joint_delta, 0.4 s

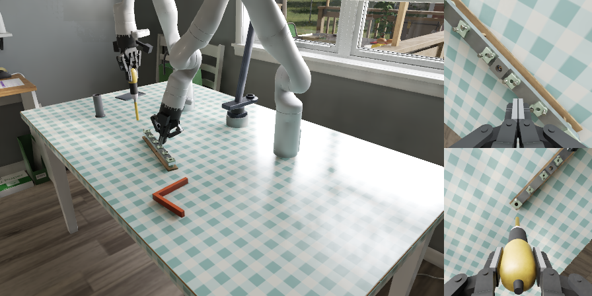R joints -3 17 -37 98 11 69 84, 408 -159 1029, 0 0 -100, 86 52 0, 36. L joints -1 38 -41 121 55 17 68, 427 65 841, 17 -30 -94, -47 82 -34, 0. Camera 981 1032 1339, -59 -68 -44, -76 65 -1

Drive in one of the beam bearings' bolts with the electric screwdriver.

R487512480529518466490490 L500499500500499500500500
